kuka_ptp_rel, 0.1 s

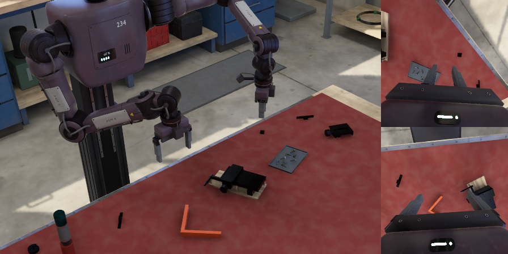R joints 8 -5 -43 105 3 -114 41, 373 51 188, 0 0 -100, 0 100 0, 110. L joints 106 92 -131 102 -65 -6 139, 337 491 146, 0 0 -100, -64 77 0, 37. Torso joints 822. Base. Camera 1608 -727 1263, -68 47 -56, 59 80 -5

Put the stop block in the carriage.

L: PTP_REL {A1 -1.95, A2 0.47, A3 -1.32, A4 -2.09, A5 3.43, A6 0.66, A7 -2.55}
L: GRIP(29.7)
